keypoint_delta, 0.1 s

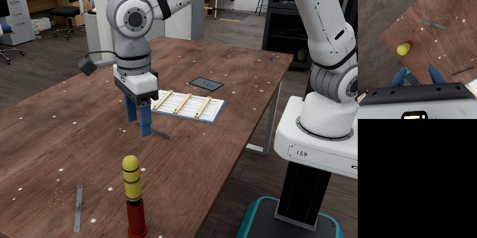R -87 333 551, 0 100 1, -53 -1 85, 59. Base. Camera 603, 0 51 86, 100 0 0

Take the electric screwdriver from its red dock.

R491502459497499496502499500
